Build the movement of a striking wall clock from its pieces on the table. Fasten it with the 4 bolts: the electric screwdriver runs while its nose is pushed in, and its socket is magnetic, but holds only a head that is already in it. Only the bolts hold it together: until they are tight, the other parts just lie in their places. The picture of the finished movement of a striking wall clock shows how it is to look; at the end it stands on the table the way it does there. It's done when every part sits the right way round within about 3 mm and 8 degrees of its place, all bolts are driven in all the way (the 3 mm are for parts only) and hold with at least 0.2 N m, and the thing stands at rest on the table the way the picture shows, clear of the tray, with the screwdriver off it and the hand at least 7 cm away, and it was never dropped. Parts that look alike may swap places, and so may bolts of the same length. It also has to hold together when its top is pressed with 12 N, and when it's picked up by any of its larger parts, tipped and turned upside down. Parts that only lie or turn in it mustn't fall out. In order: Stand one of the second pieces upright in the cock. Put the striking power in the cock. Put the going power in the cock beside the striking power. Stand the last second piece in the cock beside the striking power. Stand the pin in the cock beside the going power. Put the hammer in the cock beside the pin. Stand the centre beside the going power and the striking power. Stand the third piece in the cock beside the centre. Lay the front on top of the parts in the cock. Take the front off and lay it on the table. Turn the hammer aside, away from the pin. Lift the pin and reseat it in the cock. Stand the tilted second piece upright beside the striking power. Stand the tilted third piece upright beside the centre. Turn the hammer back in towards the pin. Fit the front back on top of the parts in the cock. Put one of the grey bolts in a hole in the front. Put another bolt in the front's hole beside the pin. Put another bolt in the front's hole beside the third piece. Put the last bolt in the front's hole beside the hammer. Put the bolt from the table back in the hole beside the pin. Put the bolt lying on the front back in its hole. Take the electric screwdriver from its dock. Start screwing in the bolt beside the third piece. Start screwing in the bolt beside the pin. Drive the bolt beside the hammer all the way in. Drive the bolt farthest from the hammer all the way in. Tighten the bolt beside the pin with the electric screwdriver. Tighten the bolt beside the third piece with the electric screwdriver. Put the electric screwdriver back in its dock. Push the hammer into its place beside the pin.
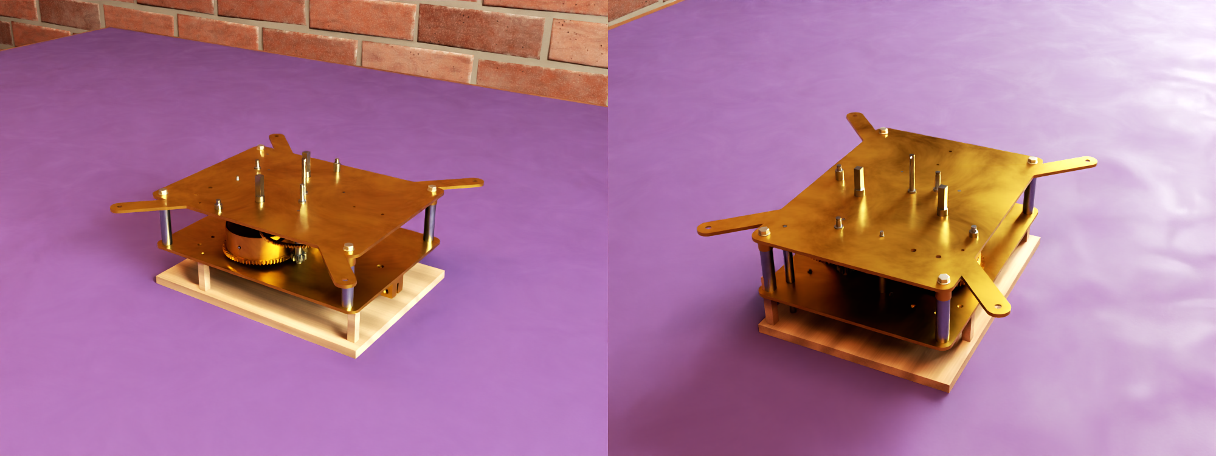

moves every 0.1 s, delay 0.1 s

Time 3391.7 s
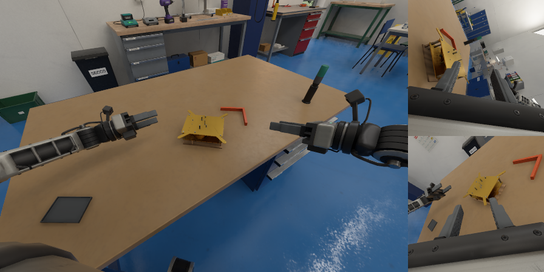C545 R550569329432534565573540555050e623513243 L458584358587499549527416452058e383557270 E514545

done
